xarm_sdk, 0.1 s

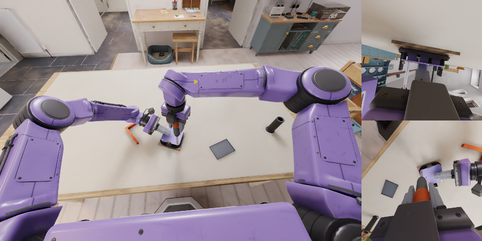R 427 -13 200, 0 0 -100, 49 87 0, 37. L 490 34 50, -31 -83 -46, 94 -35 0, 0. Base. Camera 123 -6 652, 59 -5 -80, -8 -100 0
right.set_servo_cartesian([427.4, -12.5, 199.8, -179.9, 0.1, 150.6])
right.set_gripper_position(335)
left.set_servo_cartesian([489.8, 33.6, 50.1, 179.7, 62.4, 69.1])
left.set_gripper_position(0)
base.move(0.0, 0.0, 0.0)

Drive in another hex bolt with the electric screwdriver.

right.set_servo_cartesian([428.5, -12.6, 191.7, -179.9, 0.1, 150.7])
right.set_gripper_position(0)
left.set_servo_cartesian([489.5, 33.9, 47.0, 180.0, 62.0, 69.4])
base.move(0.2, 0.0, 0.0)
